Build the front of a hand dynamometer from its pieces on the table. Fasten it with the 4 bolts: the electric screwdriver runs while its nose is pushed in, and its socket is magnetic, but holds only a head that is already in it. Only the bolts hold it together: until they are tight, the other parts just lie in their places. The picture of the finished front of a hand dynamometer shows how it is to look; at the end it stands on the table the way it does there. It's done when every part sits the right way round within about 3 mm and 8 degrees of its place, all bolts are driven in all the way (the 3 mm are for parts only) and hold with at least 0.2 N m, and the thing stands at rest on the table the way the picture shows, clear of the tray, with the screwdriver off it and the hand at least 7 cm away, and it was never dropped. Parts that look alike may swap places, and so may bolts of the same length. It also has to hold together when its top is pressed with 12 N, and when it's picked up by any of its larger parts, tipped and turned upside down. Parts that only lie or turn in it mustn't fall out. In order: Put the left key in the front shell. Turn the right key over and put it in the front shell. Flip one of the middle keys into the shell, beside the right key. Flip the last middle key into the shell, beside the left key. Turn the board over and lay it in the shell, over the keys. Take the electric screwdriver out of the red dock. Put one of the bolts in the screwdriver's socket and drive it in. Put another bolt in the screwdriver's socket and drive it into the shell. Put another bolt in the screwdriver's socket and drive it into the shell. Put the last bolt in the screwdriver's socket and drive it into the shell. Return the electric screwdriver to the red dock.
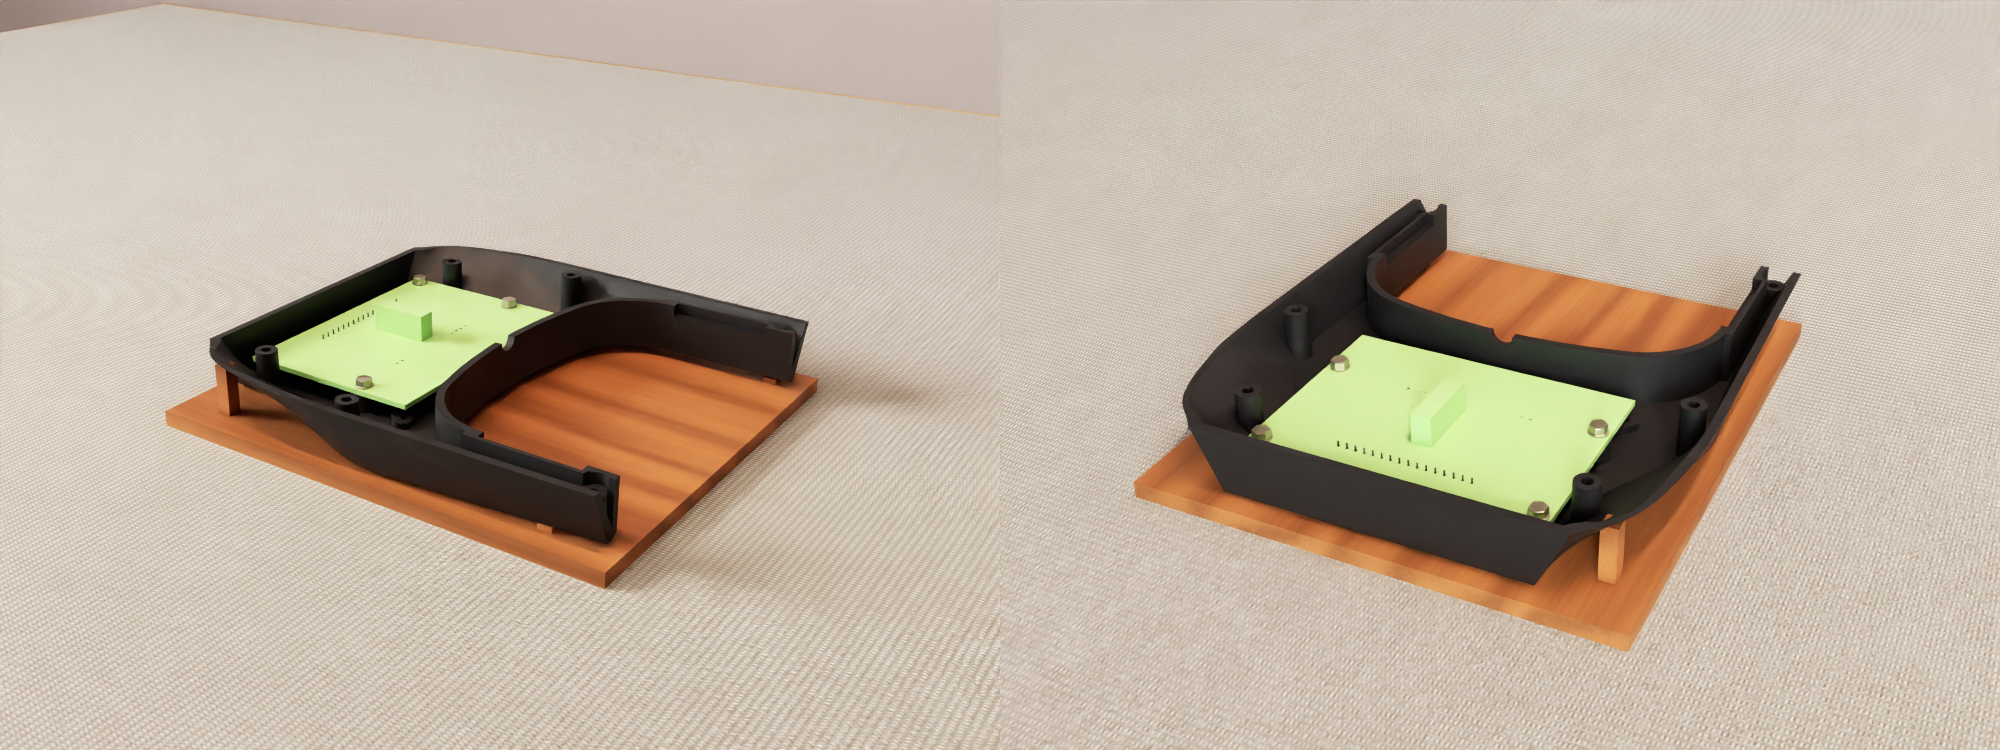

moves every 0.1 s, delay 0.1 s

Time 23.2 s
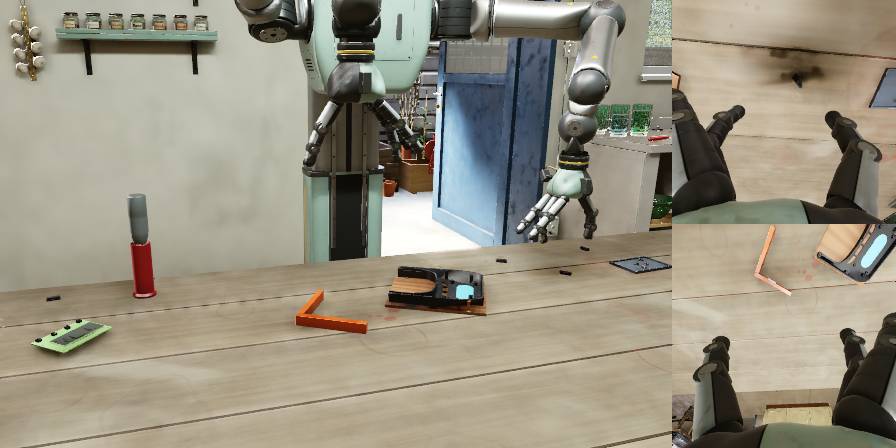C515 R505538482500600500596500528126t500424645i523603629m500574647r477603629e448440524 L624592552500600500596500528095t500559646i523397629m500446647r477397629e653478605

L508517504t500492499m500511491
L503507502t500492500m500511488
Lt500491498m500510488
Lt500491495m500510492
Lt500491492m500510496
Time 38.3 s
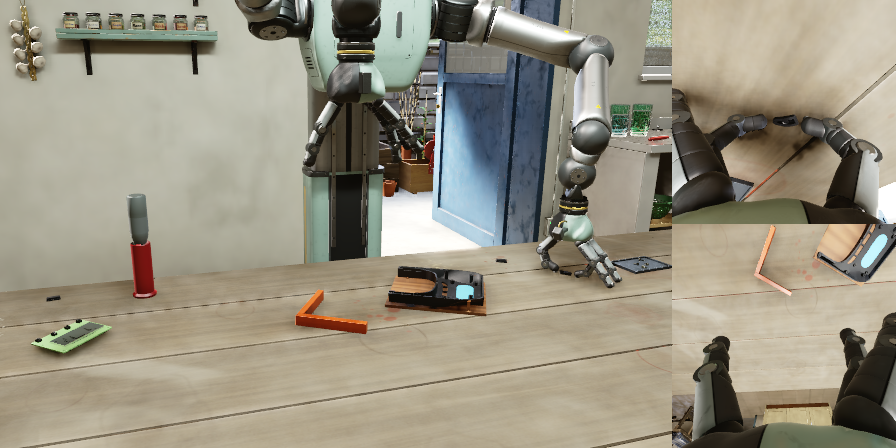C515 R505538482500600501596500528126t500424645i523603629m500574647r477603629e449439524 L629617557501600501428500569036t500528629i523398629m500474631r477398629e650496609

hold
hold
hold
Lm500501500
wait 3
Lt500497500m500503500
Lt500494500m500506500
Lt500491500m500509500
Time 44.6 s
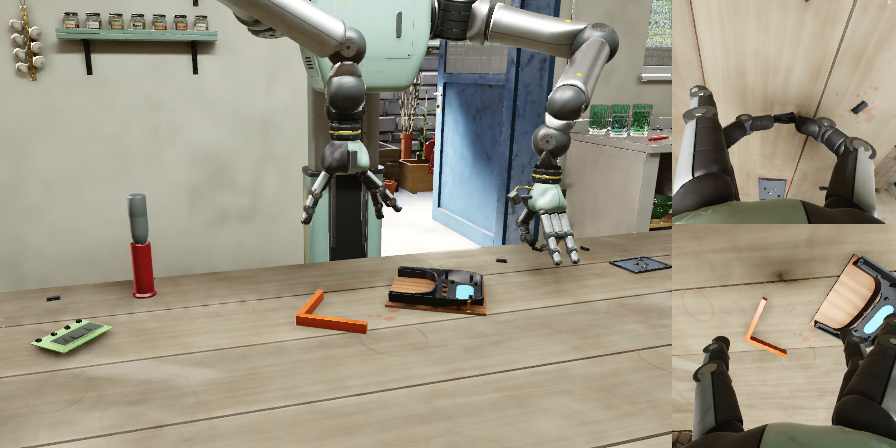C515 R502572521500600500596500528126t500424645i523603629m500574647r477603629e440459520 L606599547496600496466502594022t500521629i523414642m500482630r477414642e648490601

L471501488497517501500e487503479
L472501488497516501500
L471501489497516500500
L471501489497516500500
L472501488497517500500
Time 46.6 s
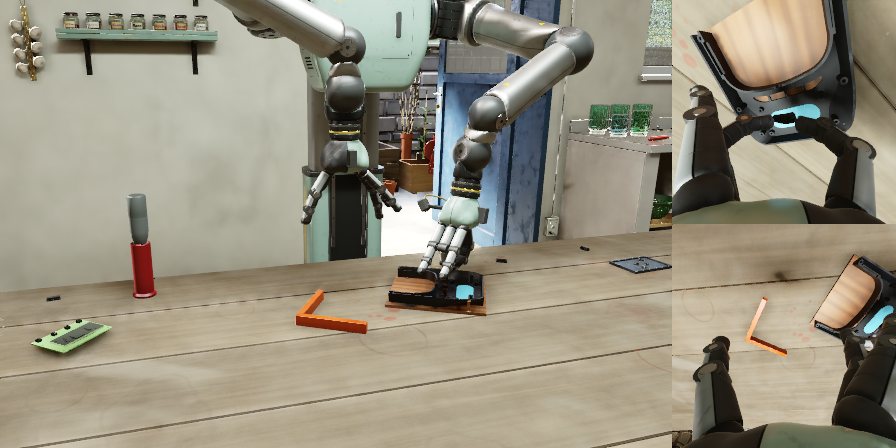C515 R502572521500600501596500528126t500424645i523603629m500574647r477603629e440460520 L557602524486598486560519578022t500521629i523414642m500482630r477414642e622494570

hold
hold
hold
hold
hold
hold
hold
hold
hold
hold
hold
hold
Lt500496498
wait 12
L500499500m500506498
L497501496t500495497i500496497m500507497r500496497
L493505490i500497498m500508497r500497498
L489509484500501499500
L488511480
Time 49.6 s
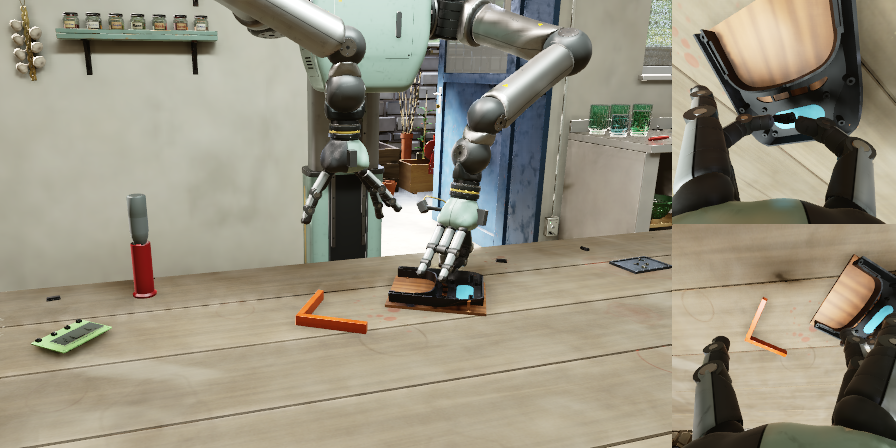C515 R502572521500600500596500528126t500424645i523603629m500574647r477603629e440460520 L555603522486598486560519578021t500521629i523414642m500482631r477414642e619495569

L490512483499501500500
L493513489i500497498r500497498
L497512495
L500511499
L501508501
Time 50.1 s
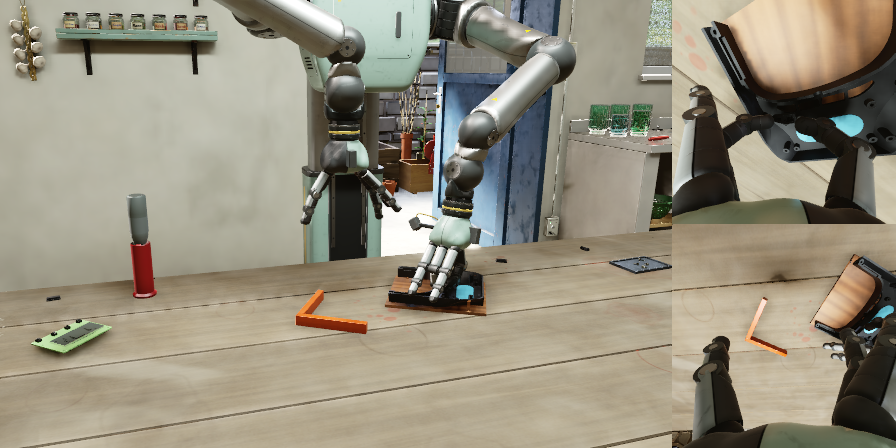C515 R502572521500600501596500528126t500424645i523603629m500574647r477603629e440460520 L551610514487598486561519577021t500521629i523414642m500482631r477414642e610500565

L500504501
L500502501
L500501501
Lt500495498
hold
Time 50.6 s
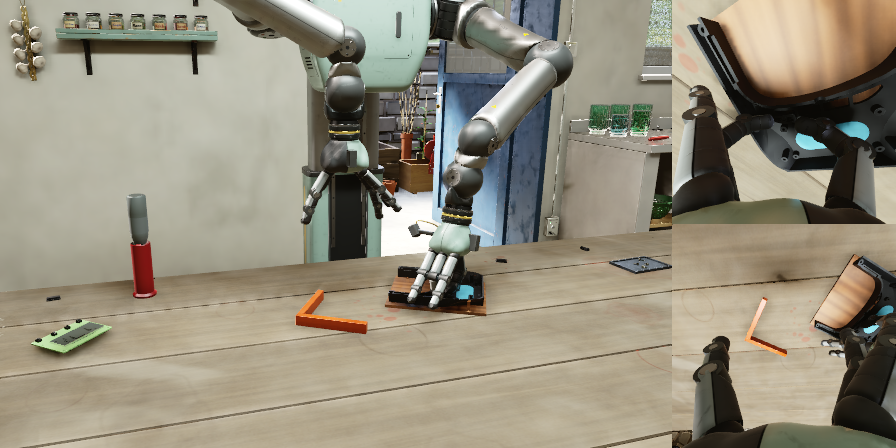C515 R502572521500600501596500528126t500424645i523603629m500574647r477603629e440460520 L551613514487598486561519577021t500521629i523414642m500482631r477414642e610501565

Lm500509496
hold
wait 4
L500499501
L499498501m500509495
L498499500
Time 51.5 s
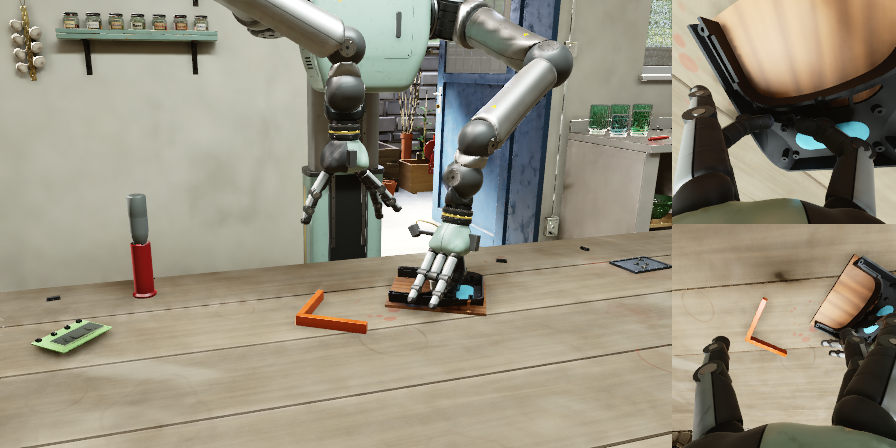C515 R502572521500600501596500528126t500424645i523603629m500574647r477603629e440460520 L551612514487598486561519577021t500521629i523414642m500482631r477414642e610501565

L497499500
L498500501
Lm500508496
hold
hold
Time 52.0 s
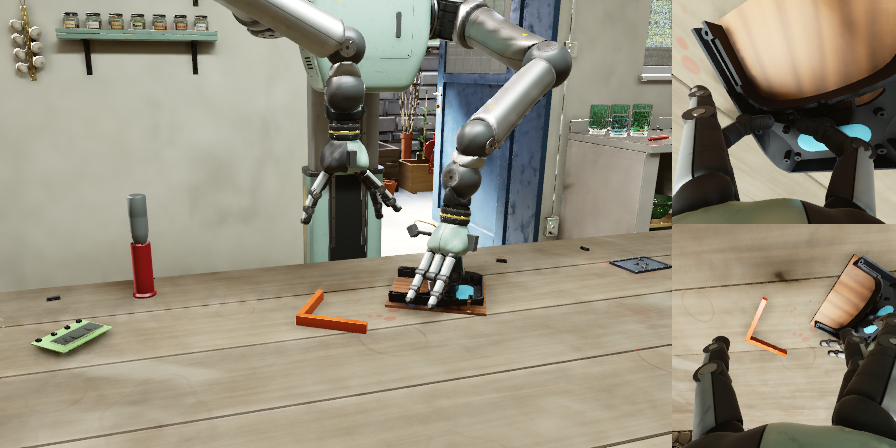C515 R502572521500600501596500528126t500424645i523603629m500574647r477603629e440460520 L550613514487598486561519577021t500521629i523414642m500482631r477414642e609502565

L501500502
hold
L501500502
L501500502
hold
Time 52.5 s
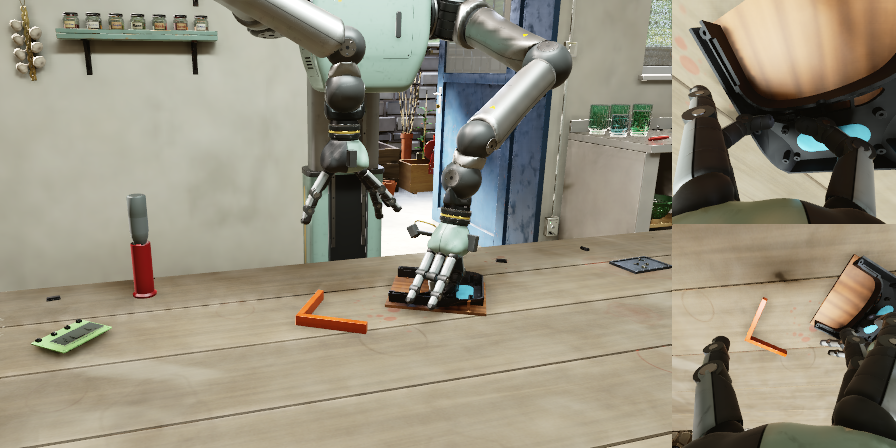C515 R502572521500600501596500528126t500424645i523603629m500574647r477603629e440460520 L550613514487598486561519577021t500521629i523414642m500482631r477414642e609502565

L501499502
hold
L501500501
L501500501
L501500502500500499500
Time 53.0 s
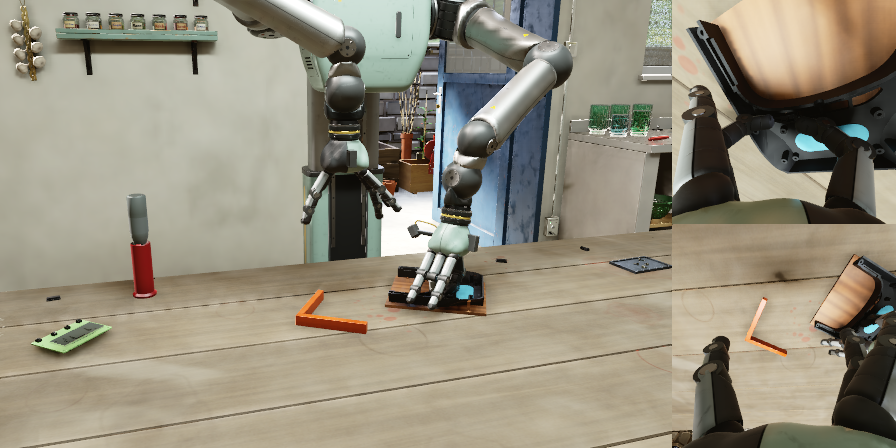C515 R502572521500600501596500528126t500424645i523603629m500574647r477603629e440460520 L551613515487598486561519577021t500521629i523414642m500482631r477414642e609502565

L501500502499500497500
L500500502499500496500
L500500502499500495500
L500499502499500496500
hold
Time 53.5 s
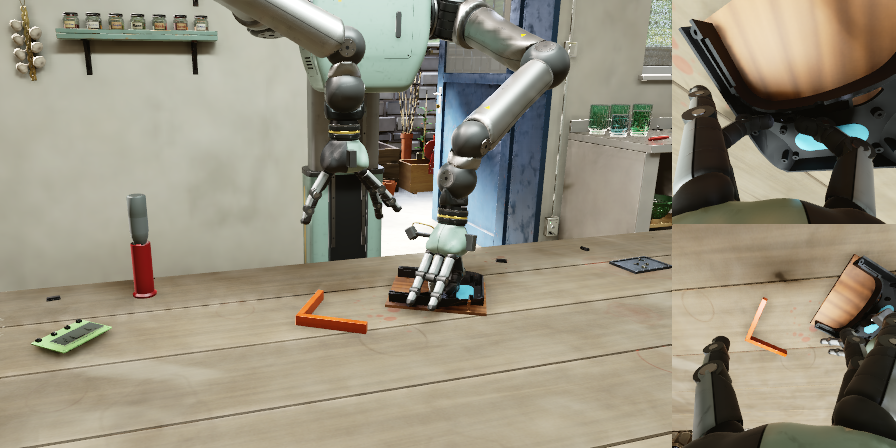C515 R502572521500600501596500528126t500424645i523603629m500574647r477603629e440460520 L551613515492599485562517577021t500521629i523414642m500481631r477414642e607502564

L500499501
hold
Lm500509496
hold
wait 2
Lt500497499i500499499m500505498r500499499
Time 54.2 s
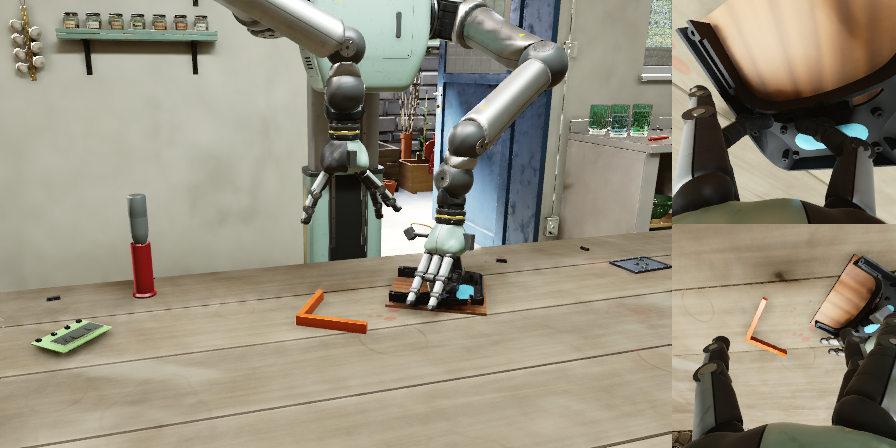C515 R502572521500600501596500528126t500424645i523603629m500574647r477603629e440460520 L551613515494599484562516577021t500521629i523414642m500482631r477414642e607502564

Lt500499500i500499500m500501500r500499500
Lt500501500m500499500
hold
Lt500502500m500498500
Lt500502500i500501501m500498500r500501501
Lt500502500i500499500m500498500r500499500
Lt500502500m500498500
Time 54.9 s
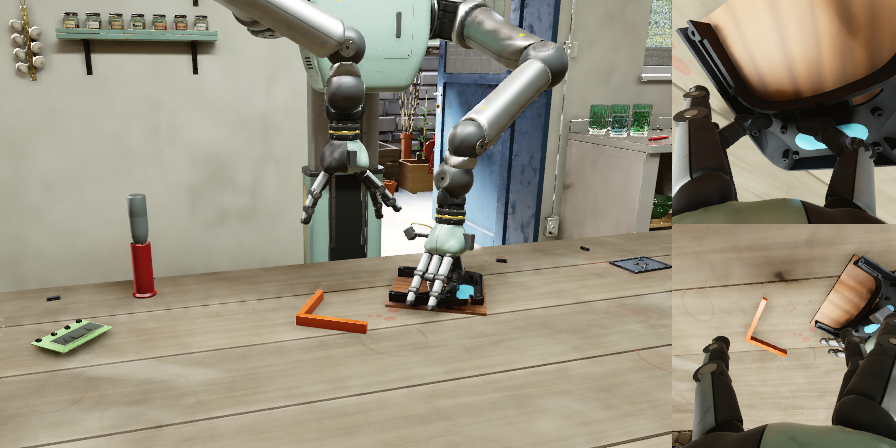C515 R502572521500600501596500528126t500424645i523603629m500574647r477603629e440460520 L551613515494599484562516577024t500522629i523413641m500480631r477413641e607502564

hold
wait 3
L500498501
L500496501
L501495502502500499500i500494496r500494496e495494495
L504495505507500497500
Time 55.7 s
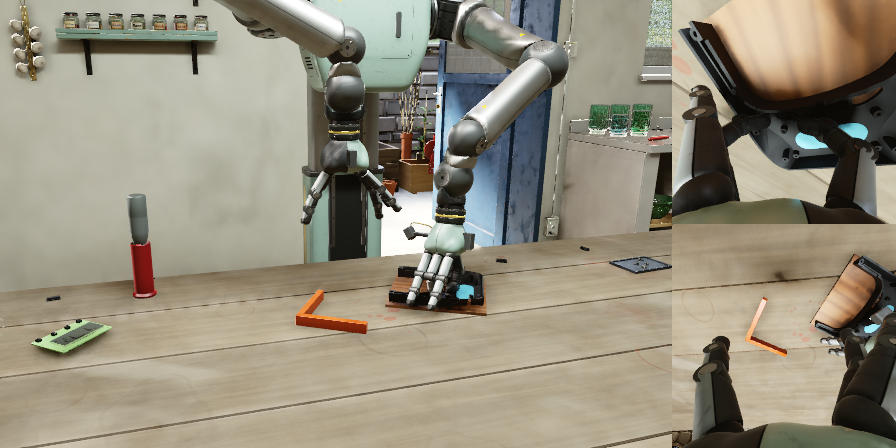C515 R502572521500600501596500528126t500424645i523603629m500574647r477603629e440460520 L551613515493599484562516577028t500524629i523415642m500478631r477415642e607501564

L506497507510499496500i500489492r500489492
L506499509511499495500t500499500i500492494r500492494
L505500508509499496500i500488490r500488490
L503500504505499498500i500489491r500489491
L501502502
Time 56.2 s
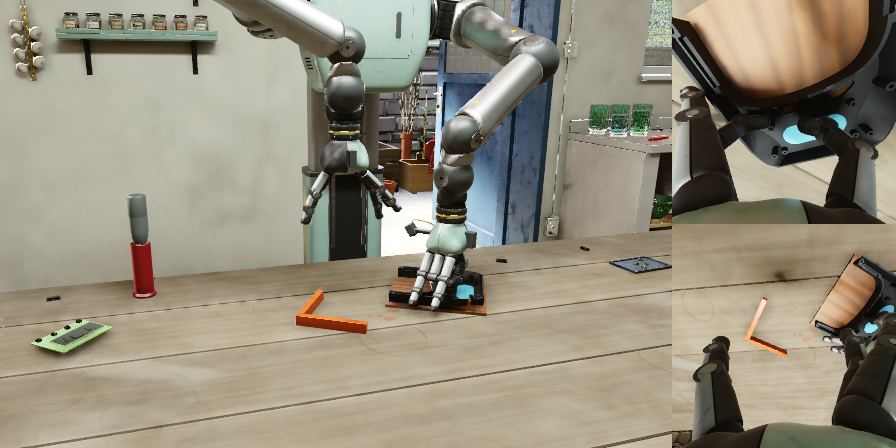C515 R502572521500600501596500528126t500424645i523603629m500574647r477603629e440460520 L553612518500600500562500579028t500523629i523407637m500478631r477407637e600499560

L501502501i500494495r500494495
L500502502i500496497r500496496
L500502501r500498498
L500502501r500498498
Lr500497497
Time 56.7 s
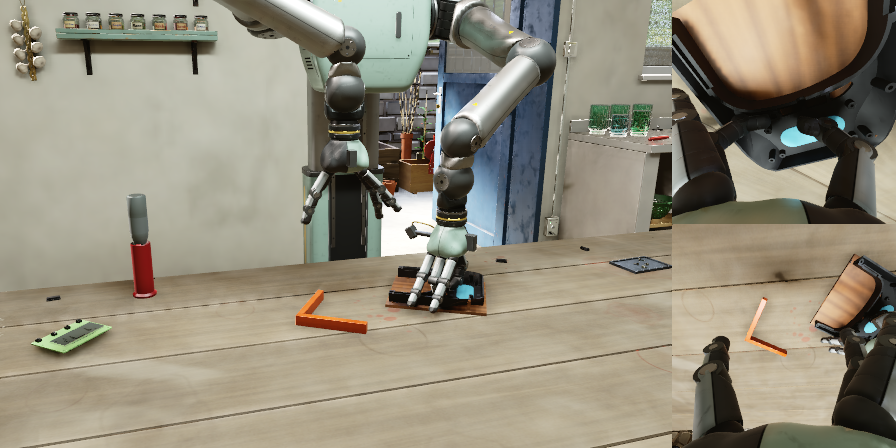C515 R502572521500600500596500528126t500424645i523603629m500574647r477603629e440460520 L554613518501600501561499579027t500523629i523399630m500478631r477400631e599500560

Li500498498
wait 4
Li500498498m500501500r500498498
L500498501t500499499i500499499m500502499
L500495501t500497499i500501500m500506498r500500499
L500490501t500495498i500504504m500508497r500503503
L501486501i500506505r500506505
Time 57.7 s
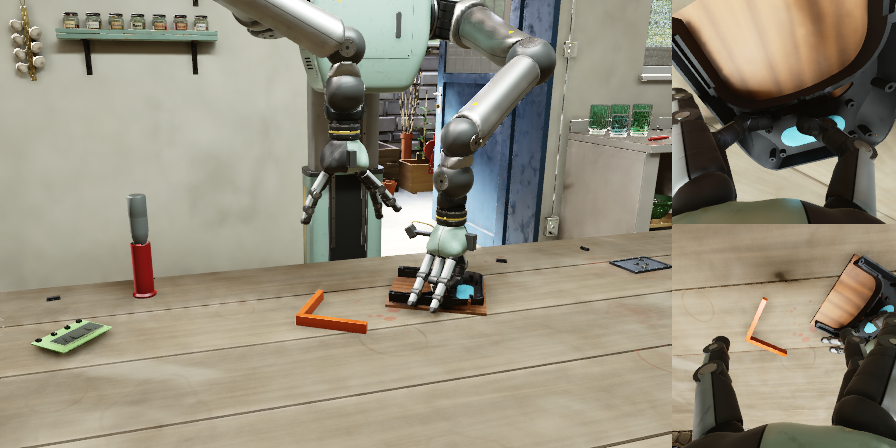C515 R502572521500600501596500528126t500424645i523603629m500574647r477603629e440460520 L553612518501600501561499579023t500522628i523401633m500481630r477402633e599500560

L501484501t500501501i500496496m500497502r500496496
L501482501i500495495m500495502r500495496
L500486501i500494494r500496497
Li500493494r500496497
Lr500496496
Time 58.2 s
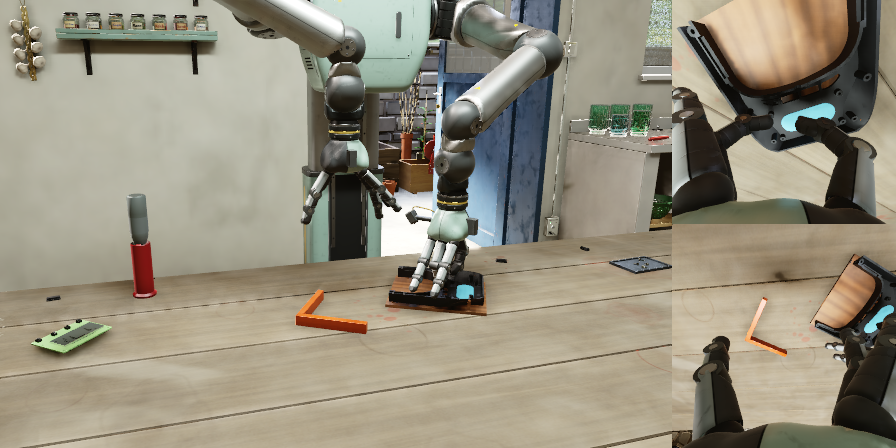C515 R502572521500600501596500528126t500424645i523603629m500574647r477603629e440460520 L554605518500600501561499579023t500522629i523403634m500481630r477401633e602496560

Li500496496
Lr500497497
hold
hold
hold
hold
Lr500496496
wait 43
L501497501
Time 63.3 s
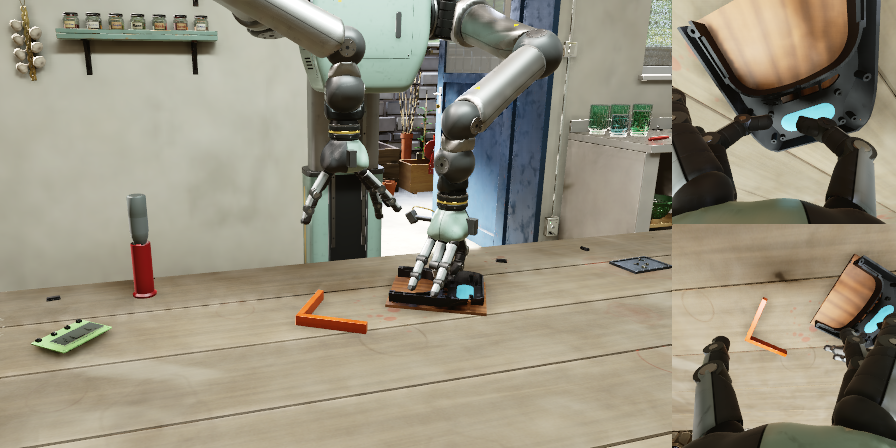C515 R502572521500600501596500528126t500424645i523603629m500574647r477603629e440460520 L554605518501600501561499579024t500522629i523398629m500480630r477401632e602496559

L501492502
L503487504
L510484509500501500500
L518485515
L528490522e530490512
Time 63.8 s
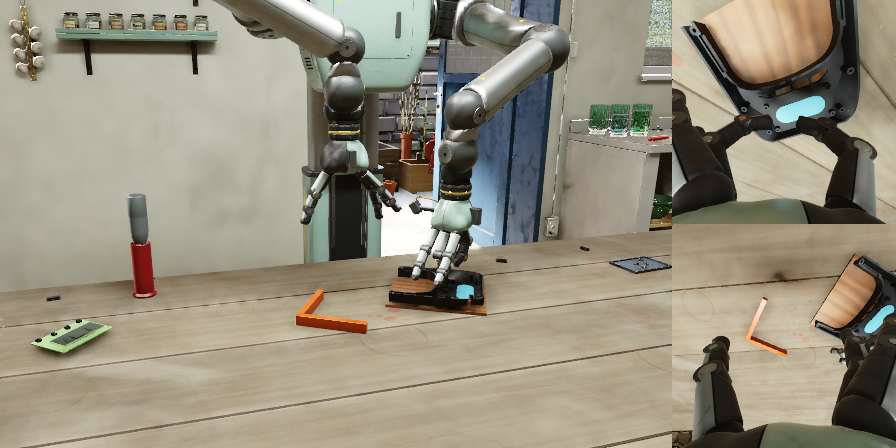C515 R501572521500600501596500528126t500424645i523603629m500574647r477603629e440460520 L556600521501600501562499578024t500522629i523398629m500480630r477401632e605493560

L534496528500501500500
L538500530
L540502531
L540502531500501500500
L540502531e534494529
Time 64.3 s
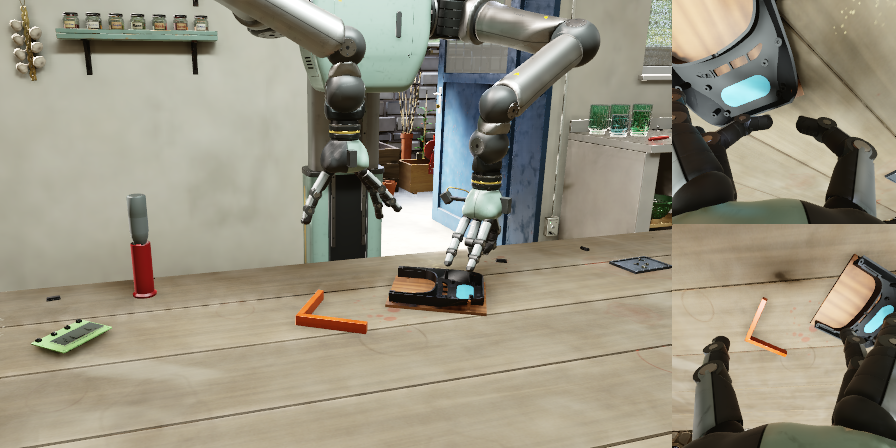C515 R502572521500600501596500528126t500424645i523603629m500574647r477603629e440460520 L576599535501600501563499578024t500522629i523398629m500480630r477401632e625490571

L539501531500501500500
L538501531500501500500
L539501531500501500500
L538501530500501500500
L539501532500501500500e524492537
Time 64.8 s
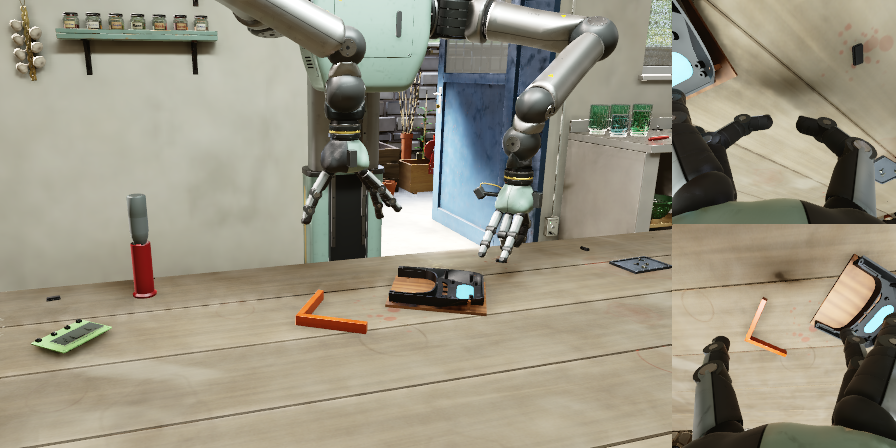C515 R502572521500600501596500528126t500424645i523603629m500574647r477603629e440460520 L597600552501600500565499576024t500522629i523398629m500480630r477401632e643487589

L539501531500501500500
L539501531500501500500
L538501531500501500500
L538501531500501500500
L538501530500501500500
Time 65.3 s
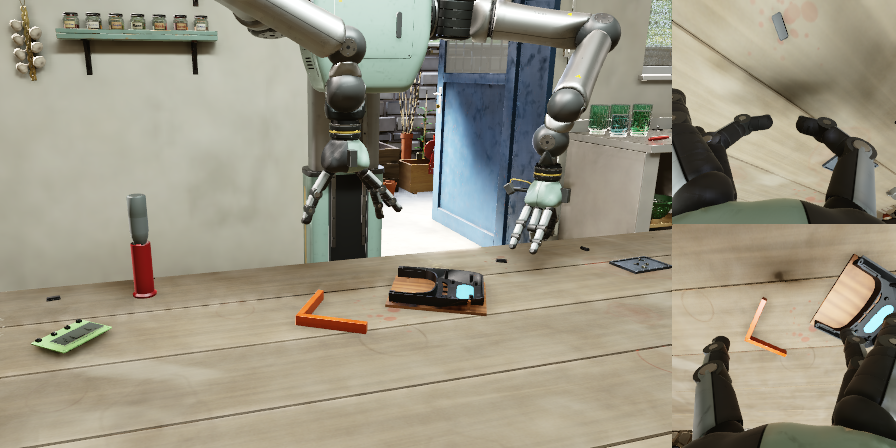C515 R502572521500600500596500528126t500424645i523603629m500574647r477603629e440460520 L618601568500600500566500575024t500522629i523398629m500480630r477401632e654484612

L538502531500501500500e508492538
L537502531
L539501531500501500500
L539500531
L538500530500501499500
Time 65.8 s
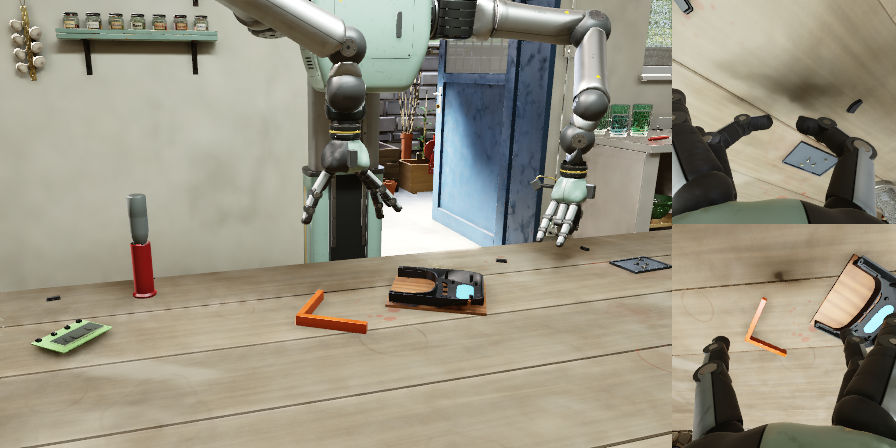C515 R502572521500600500596500528126t500424645i523603629m500574647r477603629e440460520 L640602585500600500568500574024t500522629i523398629m500480630r477401632e659480635

L537500530500501499500
L536500528
L532500525499501500500
L523500519
L514500512
